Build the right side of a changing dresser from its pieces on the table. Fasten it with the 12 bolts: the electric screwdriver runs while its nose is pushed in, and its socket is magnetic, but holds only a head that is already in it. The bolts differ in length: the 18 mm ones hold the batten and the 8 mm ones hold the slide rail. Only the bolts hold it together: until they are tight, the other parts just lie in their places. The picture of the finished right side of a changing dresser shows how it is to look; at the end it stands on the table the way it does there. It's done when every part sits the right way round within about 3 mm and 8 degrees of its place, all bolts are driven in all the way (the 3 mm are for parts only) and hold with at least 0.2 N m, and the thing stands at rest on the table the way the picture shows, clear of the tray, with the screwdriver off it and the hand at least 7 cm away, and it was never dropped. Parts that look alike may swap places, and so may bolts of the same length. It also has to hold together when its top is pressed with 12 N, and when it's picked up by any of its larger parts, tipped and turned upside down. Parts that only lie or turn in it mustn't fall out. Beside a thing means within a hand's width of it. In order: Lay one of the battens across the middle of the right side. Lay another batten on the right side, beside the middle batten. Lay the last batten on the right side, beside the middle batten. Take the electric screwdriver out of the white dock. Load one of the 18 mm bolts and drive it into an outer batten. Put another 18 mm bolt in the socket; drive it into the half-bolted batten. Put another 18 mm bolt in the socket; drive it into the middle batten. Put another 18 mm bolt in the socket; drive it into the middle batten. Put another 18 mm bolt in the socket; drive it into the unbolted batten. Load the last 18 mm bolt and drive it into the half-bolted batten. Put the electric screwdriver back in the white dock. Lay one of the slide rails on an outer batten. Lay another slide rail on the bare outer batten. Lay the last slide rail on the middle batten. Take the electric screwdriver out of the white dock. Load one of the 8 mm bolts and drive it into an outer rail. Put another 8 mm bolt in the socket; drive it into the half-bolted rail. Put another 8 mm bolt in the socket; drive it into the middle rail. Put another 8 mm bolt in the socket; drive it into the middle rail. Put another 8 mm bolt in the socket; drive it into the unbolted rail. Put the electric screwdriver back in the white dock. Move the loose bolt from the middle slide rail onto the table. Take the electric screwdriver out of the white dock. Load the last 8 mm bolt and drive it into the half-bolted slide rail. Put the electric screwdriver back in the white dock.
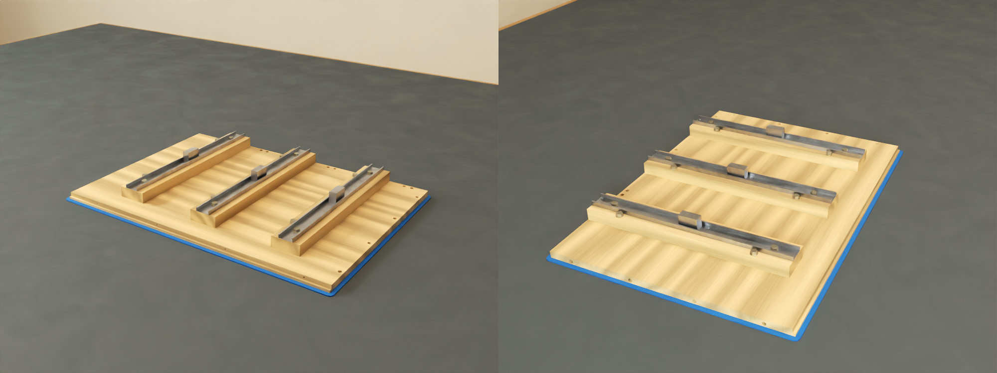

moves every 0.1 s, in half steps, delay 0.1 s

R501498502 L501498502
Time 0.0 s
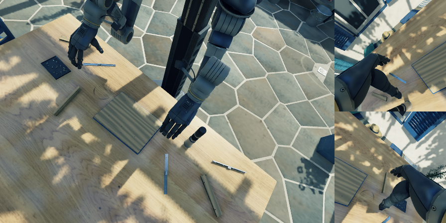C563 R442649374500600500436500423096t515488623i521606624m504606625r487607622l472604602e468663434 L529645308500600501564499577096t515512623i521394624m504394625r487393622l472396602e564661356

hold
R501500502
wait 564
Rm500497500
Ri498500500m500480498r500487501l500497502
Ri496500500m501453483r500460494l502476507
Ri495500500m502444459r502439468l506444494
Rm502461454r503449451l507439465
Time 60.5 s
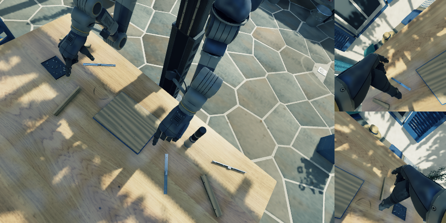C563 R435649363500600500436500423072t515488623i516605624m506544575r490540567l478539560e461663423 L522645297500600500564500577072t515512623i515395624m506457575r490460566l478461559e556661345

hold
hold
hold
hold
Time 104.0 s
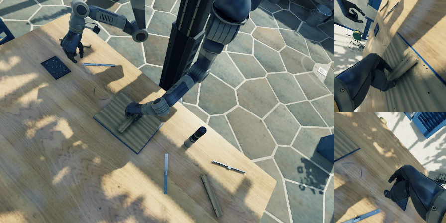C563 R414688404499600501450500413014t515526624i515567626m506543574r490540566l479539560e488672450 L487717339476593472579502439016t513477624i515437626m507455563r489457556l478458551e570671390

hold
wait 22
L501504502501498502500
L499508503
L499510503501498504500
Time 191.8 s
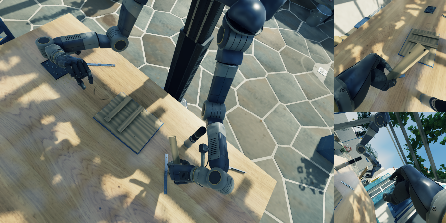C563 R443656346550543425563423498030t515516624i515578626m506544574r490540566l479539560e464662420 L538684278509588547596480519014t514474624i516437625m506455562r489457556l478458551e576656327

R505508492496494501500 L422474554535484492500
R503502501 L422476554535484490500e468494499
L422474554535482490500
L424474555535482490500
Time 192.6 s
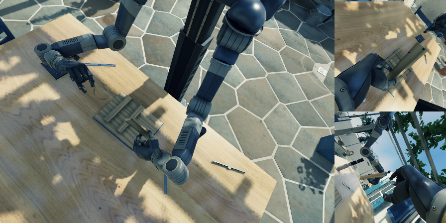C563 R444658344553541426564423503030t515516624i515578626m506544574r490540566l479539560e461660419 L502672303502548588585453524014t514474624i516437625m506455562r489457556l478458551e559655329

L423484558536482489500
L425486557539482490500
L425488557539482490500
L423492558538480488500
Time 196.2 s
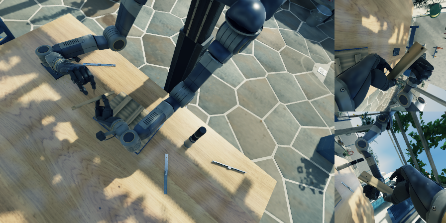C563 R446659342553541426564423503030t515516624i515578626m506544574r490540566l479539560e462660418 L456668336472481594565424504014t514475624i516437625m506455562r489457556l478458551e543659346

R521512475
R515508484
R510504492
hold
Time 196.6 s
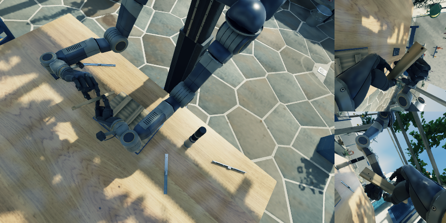C563 R450662336553541426564423503030t515516624i515578626m506544574r490540566l479539560e463660416 L456668336472481594565424504014t514475624i516437625m506455562r489457556l478458551e543659346

hold
Rt500503500i500496500
Rt500505500i500495500
Ri500494500
Rt500504500i500494500
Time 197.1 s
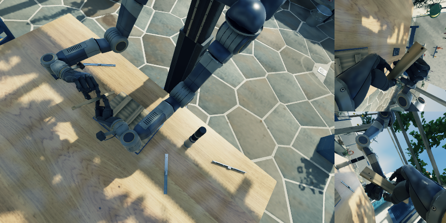C563 R450662336553541426564423503026t515518624i515575626m506544574r490540566l479539560e463660416 L456668336472481594565424504014t514475624i516437625m506455562r489457556l478458551e543659346

Rt500503500i500494500 Lt501482495
Rt500503500i500494500
R502498499t500503500i500494500
Rt500504500i500496500 Li503519493
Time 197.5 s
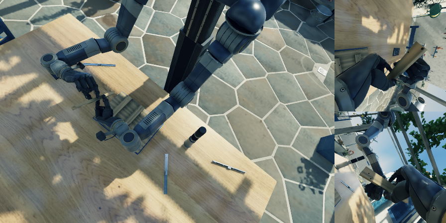C563 R450662336553541426564423503019t515522624i515569626m506544574r490540566l479539560e463660416 L456668336472481594565424504014t514474624i516437625m506455562r489457556l478458551e543659346

Ri500499499
Rt499504500
Rt500503499i501492498
Rt501507498i502486497m500500497r500500497l500501498
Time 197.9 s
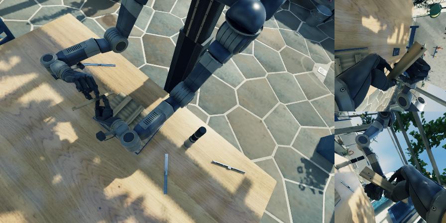C563 R450662335553541426564423503016t515525624i515568625m506544574r490540566l479539560e463660416 L456668336472481594565424504014t514474624i516437625m506455562r489457556l478458551e543659346

Rt501511497i502482496l501500497 Lt502482495
Ri502484496m500500497r500500497l501500497
Ri502486496m500500497r500500497l501500497 Li502519493
Rm500500497r500500497
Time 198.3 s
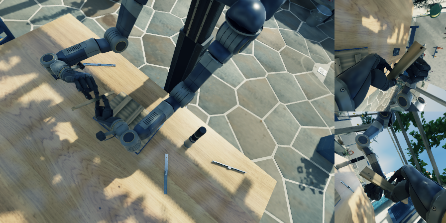C563 R450662335553541426564423503014t515525624i515565626m507544571r490540563l479539557e463660416 L456668336472481594565424504014t515474624i516437626m506455562r489457556l478458551e543659346

Rm500500497r500500497l500500498
R503498501501500502500m500500497r500500497l500500498
Rm500500497l500500498
Rm500500497r500501497l500501498 Lt501482495
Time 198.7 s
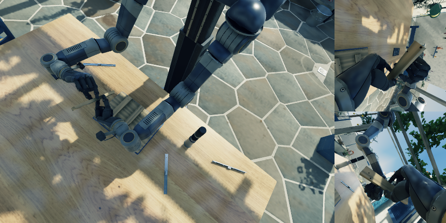C563 R450662335552542426564424503014t516525624i515565625m507544567r490540560l479539554e463660416 L456668336472481594565424504014t515474624i515437625m506455562r489457556l478458551e543659346

Rm500500497l500501498
Rm500501498
Rm500501498r500501499l500501499
hold
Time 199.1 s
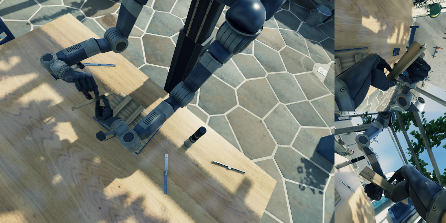C563 R450662335552542426565424503015t516525624i515565625m507545563r490541557l479540552e463660416 L456668336472481594565424504014t514474624i515437625m506455562r489457556l478458551e543659346

Rr500501499
Rr499501499l500501499
hold
Rr499501499
Rr500501500
hold
Lt500482495
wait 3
R501500502
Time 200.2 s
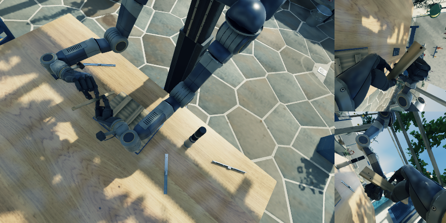C563 R451662335552542426565424503015t516525624i515565625m507545562r490543556l478542551e463660416 L456668336472481594565424504014t514474624i515437625m506455562r489457556l478458551e543659346

Rt500512497
Lt501483495
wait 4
Li503520493
hold
hold
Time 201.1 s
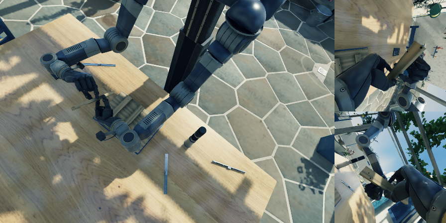C563 R450662336552542426565424503015t516525624i515565625m507545562r490543556l478542551e463660416 L456668336472481594565424504013t514474624i515436625m506455562r489457556l478458551e543659346

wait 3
Lt500483496
hold
hold
Lt500485496i503517494
Lt500494499i501507498
Lt500501500i500499500
R503498501 Lt500502500i500498500
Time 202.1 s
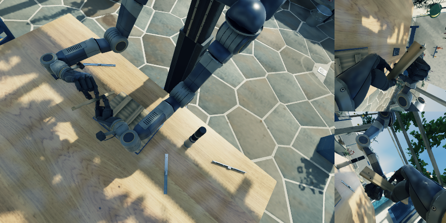C563 R450662336552542426565424503015t516525624i515565625m507545562r490543556l478542551e463660416 L456668336472481594565424504014t514474624i515435626m506455562r489457556l478458551e543659346

Lt500503500i500498500
Lt500504500i500497500
Lt500509500i500489500m500501504r500500503l500501501
Lt501506500m500501506r500501504l500502505
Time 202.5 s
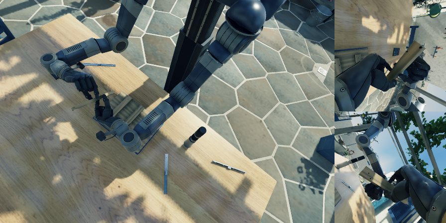C563 R450662336552542426565424503015t515525624i515565625m507545562r490543556l478542551e463660416 L456668336472481594565424504020t514478624i515431626m506455563r489457556l478458551e543659346

Li500493500m500500506r500502507l500501504
Rt501513497 Li500499500m500500506l500501503
Lm500500506r500499503l500500502
L504500501r500500502
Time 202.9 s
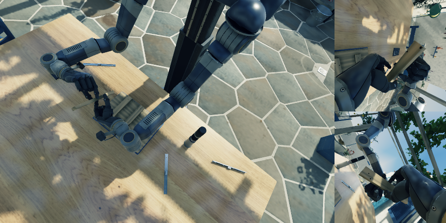C563 R450662336552542426565424503015t515525624i515565625m507545562r490543556l478542551e463660416 L456668336472481594565424504029t515483624i515423626m506456571r490460563l478460556e543659346

L505500496r500500502l501500502
L507502485r500501503
L511504471r500500502l500500502
R501498504 L521506452r500500501
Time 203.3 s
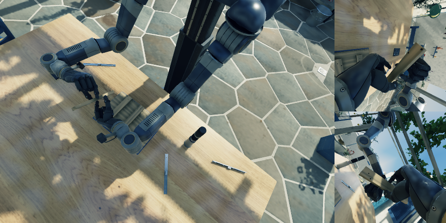C563 R450662336552542426565424503015t515525624i515565625m507545562r490543556l478542551e463660416 L457668333472481594565424504029t515483624i515423626m506456574r490460566l479460558e543658345

R500496506 L531508438496502501500l500500501
R501494515 L543504438487504498500
R503494526503500501500 L557496445473504497500l501501501
R518496544508502505500 L572492457459508498500
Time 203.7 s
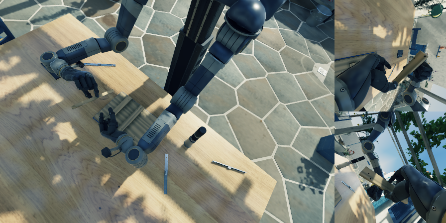C563 R450661338552542426565424502015t515525624i515565625m507545562r490543556l478542551e463661417 L465670320473488596565424509029t515483624i515423626m506456574r490459566l478460559e543654337

R538502559515504507500 L583490470446512498500
R556516561523506511500 L592492477440512498500
R567530557529506515500i502487497 L596496478439512496500
R575542543531506516500 L596500478441512496500
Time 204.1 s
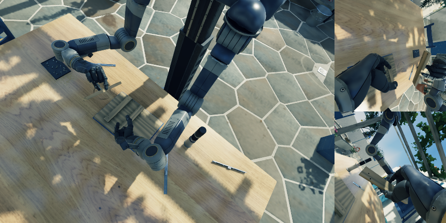C563 R459664350546556431570429489015t515525624i515565625m507545562r490543556l478542551e473667426 L483670313480528594565432534029t515483624i515423626m506456574r490459566l479461560e552658336

R578552527531506516500 L596504478441512496500
R579560514533506516500 L598506477441514496500
R578562504531506516500i502487496 L598506477441514496500
R576564494531506514500 L597508480441514496500
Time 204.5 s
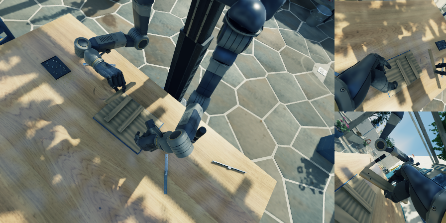C563 R473676355535575444576442471015t515525624i515565626m507545562r490543556l478542551e488671436 L503672307488563577567448553029t515483624i515423626m506456574r490459566l479461560e562663340

R574568482531506514500 L595510481441514496500
R570568470531506516500 L596510482439512496500
R567564461530508517500 L594510483439512496500
R561562452530508517500 L588510483444512497500
